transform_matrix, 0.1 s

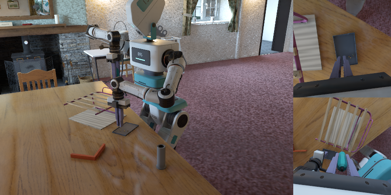R 328 -6 1037, 0 0 -100, -86 -50 0, 28. L 400 132 802, 0 0 -100, -40 91 0, 9. Base. Camera 1086 1335 1477, -56 -76 -35, -80 60 -2
right matrix: 0.502 -0.865 0.001 0.328 -0.865 -0.502 -0.002 -0.006 0.002 0.000 -1.000 1.037; gripper: 0.028
left matrix: -0.915 -0.404 -0.004 0.400 -0.404 0.915 -0.005 0.132 0.005 -0.003 -1.000 0.802; gripper: 0.009
base: 0.000 0.000 0.000

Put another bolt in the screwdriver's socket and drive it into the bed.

right matrix: 0.502 -0.865 0.001 0.328 -0.865 -0.502 0.000 -0.005 0.001 -0.001 -1.000 1.037; gripper: 0.000
left matrix: -0.782 -0.623 -0.001 0.398 -0.623 0.782 -0.005 0.131 0.004 -0.004 -1.000 0.804; gripper: 0.008
